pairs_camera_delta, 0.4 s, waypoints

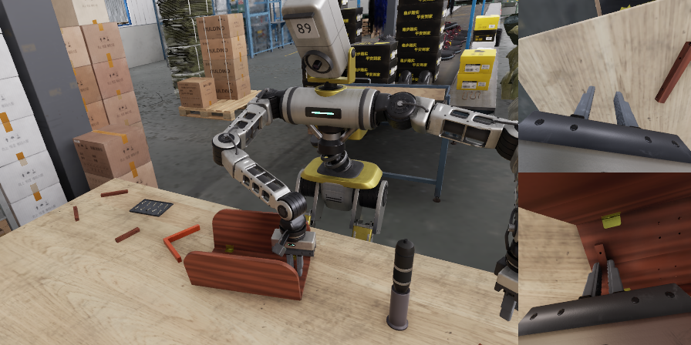R 101 272 969, 10 90 43, -96 -4 29, 12. L 562 304 778, 9 90 43, -84 30 -45, 36. Base. Camera 1462, -10 -90 -43

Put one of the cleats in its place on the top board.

R: position x=-1 y=+3 z=+2 rotation rx=+0.0 ry=+0.4 rz=+0.2 grip=+15 | L: position x=-38 y=+16 z=-31 rotation rx=+0.1 ry=+0.0 rz=+0.0 | base forward=+0 left=+0 turn_left=+0.0
